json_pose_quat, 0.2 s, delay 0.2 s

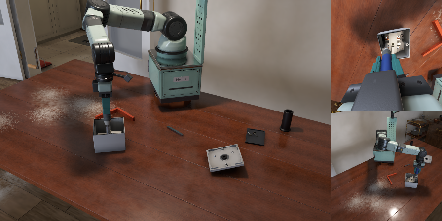R 361 356 185, 2 1 -100, -8 -100 -1, 29. Camera 419 1519 820, -21 -85 -49, -97 24 1
{"arm": {"position": [0.361, 0.356, 0.185], "rotation": [0.004, -0.999, 0.042, -0.012], "gripper": 0.029}}

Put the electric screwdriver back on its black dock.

{"arm": {"position": [0.359, 0.354, 0.173], "rotation": [-0.004, -0.999, 0.044, -0.001], "gripper": 0.000}}
